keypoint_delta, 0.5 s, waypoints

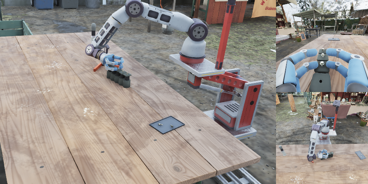R -59 679 1733, 72 10 -69, -69 0 -72, 20, tips 18 -18 131, 18 18 131, -18 18 131, -18 -18 130. Base. Camera 1544, 3 44 90, 100 -7 0

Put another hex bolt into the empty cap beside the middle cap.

R480470520502505504496505498t500500500i500500500m500500500r500500500
